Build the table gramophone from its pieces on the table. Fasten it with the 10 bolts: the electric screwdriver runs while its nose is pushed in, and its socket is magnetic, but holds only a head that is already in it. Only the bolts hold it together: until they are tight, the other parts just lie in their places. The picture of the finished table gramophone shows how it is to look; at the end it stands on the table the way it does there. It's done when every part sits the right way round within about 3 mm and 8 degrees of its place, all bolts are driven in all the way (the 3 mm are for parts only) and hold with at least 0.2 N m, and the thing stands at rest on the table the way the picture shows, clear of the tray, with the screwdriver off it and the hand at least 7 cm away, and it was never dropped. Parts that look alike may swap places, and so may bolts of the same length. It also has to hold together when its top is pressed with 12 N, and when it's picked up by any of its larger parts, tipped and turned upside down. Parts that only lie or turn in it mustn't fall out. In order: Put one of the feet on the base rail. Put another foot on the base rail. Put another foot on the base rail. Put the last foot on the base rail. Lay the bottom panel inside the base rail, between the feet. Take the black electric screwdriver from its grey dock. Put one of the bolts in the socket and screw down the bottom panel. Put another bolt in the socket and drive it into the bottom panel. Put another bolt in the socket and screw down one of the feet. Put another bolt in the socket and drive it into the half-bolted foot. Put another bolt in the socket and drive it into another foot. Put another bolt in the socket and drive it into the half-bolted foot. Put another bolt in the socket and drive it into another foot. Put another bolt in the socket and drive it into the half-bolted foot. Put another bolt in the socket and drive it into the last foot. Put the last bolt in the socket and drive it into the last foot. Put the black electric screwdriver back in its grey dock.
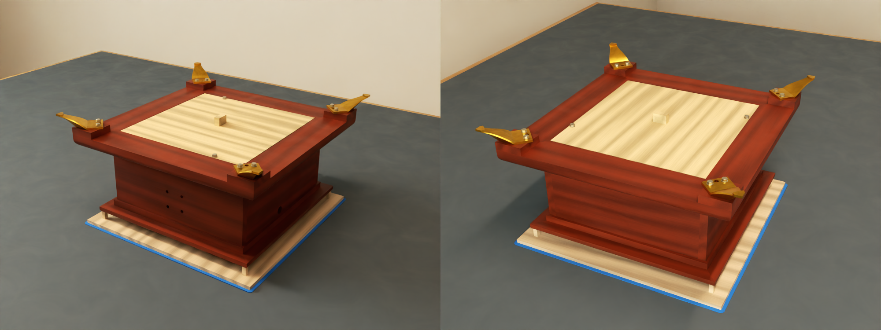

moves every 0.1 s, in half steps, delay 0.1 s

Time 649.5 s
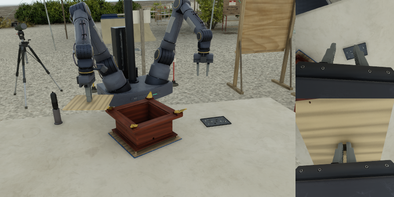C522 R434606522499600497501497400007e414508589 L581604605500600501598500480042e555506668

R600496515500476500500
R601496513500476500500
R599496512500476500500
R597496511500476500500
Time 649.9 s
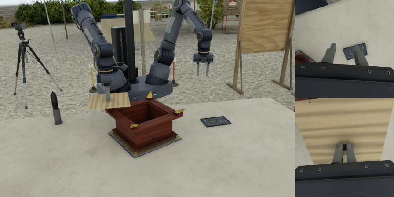C522 R456605525499600497519497402007e418509584 L581604605500600501598500480042e555506668

R598496514497474501500
R600498515497474501500
R600500515500476500500
R596510513500476500500
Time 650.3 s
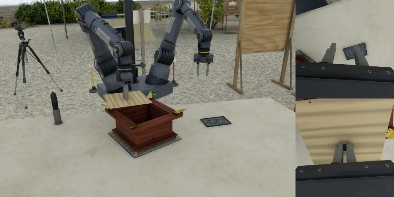C522 R478605527499600496537496407007e426511576 L581604605500600501598500480042e555506668

R579524510500476500500
R558538507500478500500
R534550505498480499500
R514550503498486499500
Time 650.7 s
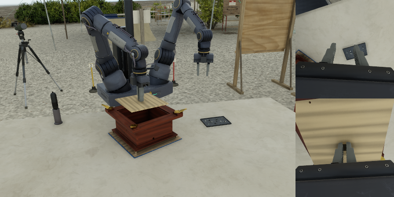C522 R491613529499600495552496414007e434515569 L581604605500600501598500480042e555506668

R502540504500492500500
R499526502500496500500
R499514502
R498506503
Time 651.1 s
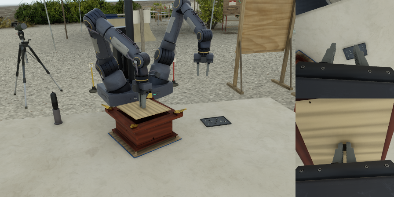C522 R492620529499600495555496417007e436517566 L581604605500600501598500480042e555506668

hold
hold
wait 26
R497502501
R495506502
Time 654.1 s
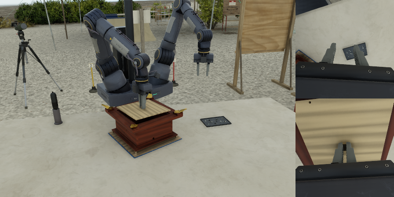C522 R491620529500600495555496417007e437517565 L581604605500600501598500480042e555506668

R495510502
R496512502
R498510503
R500508504
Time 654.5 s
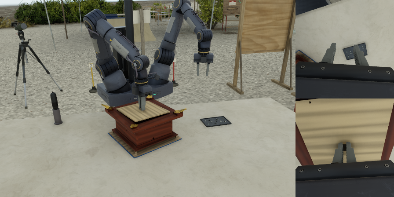C522 R491623530499600495555496417007e437518565 L581604605500600501598500480042e555506668

R502504505
R502500508
R502498508
R502498508
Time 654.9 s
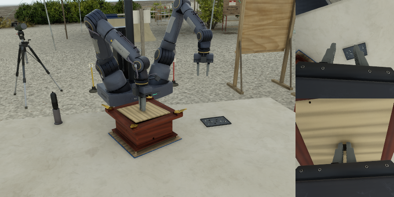C522 R491624531499600495555496417007e438518565 L581604605500600501598500480042e555506668

hold
R500498509
R499500511
hold
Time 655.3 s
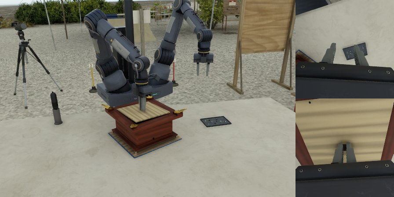C522 R491624531499600494555496417007e437517565 L580604605500600501598500480042e555506668

R497502510503500499500
R498504508504500500500
R498506508507500499500
R498508508
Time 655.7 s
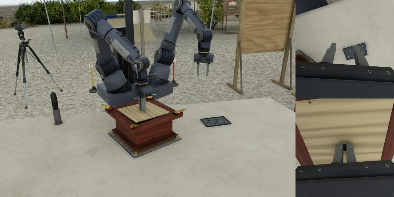C522 R491624531500600496555497417007e437518564 L581604605500600501598500480042e555506668

R501506507505500498500
R499506506505500498500
R500506504
R498506503
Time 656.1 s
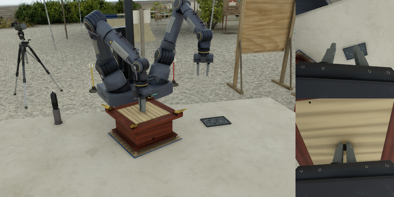C522 R491626531501600499555499417007e437519563 L581604605500600501598500480042e555506668

R498504503503500499500
hold
hold
hold
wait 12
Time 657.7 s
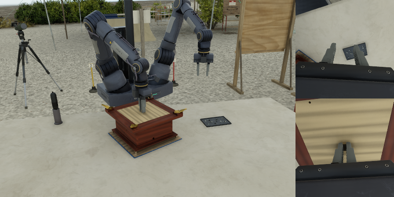C522 R491626531501600500555499417007e437519563 L581604605500600501598500480042e555506668

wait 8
R498504503502500501521
hold
hold
hold
hold
hold
hold
hold
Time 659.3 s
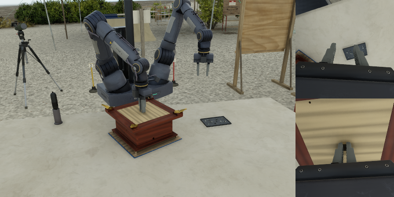C522 R491626531500600500555500417008e437519562 L581604605500600501598500480042e555506668

hold
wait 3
R499498502
R497496501
R492488502500504500500
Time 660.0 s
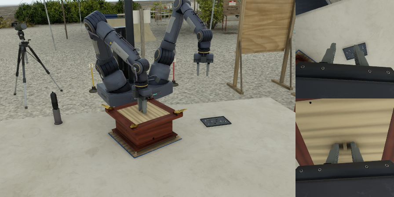C522 R491626531500600500555500417028e437519562 L581604605500600501598500480042e555506668

R484478505498510499500
R466470508498522499505
R442468513500538500500
R420472515502554501500
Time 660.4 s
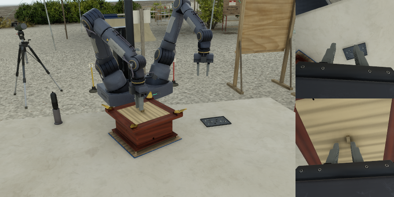C522 R484620532501600500541500409028e432515568 L581604605500600501598500480042e555506668

R406476511500564500500
R400478503500568500500
R401478492500568500500
R398478486502568501504
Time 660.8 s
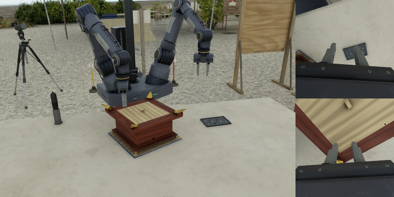C522 R463616533501600499493500400033e422510580 L581604605500600501598500480042e555506668

R398480486502564501500
R398482490500560500500
R396482496499556502500
R398484502499554502504
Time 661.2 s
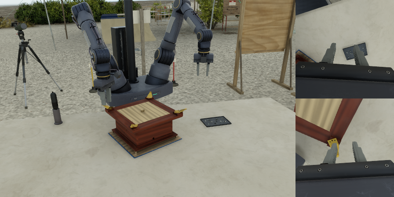C522 R441612530501600500450500414037e415508589 L580604605500600501598500480042e555506668

R395484507500552500500
R395484514500550500500
R399486521502548501500
R402486527502548501503
